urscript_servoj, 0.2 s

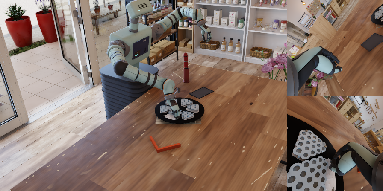R joints 85 65 -93 90 73 -73 116, 611 -328 39, -3 2 -100, 82 -57 -3, 0, tips 15 31 91, 16 45 92, 5 37 54. L joints 58 106 -28 121 114 -76 55, 469 332 295, 0 0 -100, -98 18 0, 10, tips 13 -27 105, 18 -51 105, 3 -50 105. Torso joints 187. Base. Camera 1396 -1573 1007, -55 68 -48, 80 60 -7
servoj([1.4884, 1.1416, -1.6221, 1.5700, 1.2698, -1.2692, 2.0310]) # right
rq_move(255) # right
set_thumb([0.015, 0.031, 0.091]) # right
set_index([0.016, 0.045, 0.092]) # right
set_middle([0.005, 0.037, 0.054]) # right
servoj([1.0088, 1.8415, -0.4862, 2.1195, 1.9981, -1.3244, 0.9513]) # left
rq_move(222) # left
set_thumb([0.013, -0.027, 0.105]) # left
set_index([0.018, -0.051, 0.105]) # left
set_middle([0.003, -0.050, 0.105]) # left
set_torso([0.187])
set_base([0.000, 0.000, 0.0000])

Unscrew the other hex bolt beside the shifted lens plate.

servoj([1.4544, 1.1976, -1.5977, 1.5926, 1.2031, -1.0731, 1.7476]) # right
rq_move(254) # right
set_thumb([0.015, 0.034, 0.089]) # right
set_index([0.017, 0.040, 0.090]) # right
rq_move(223) # left
set_thumb([0.013, -0.028, 0.105]) # left
set_base([0.000, 0.000, 0.0001])
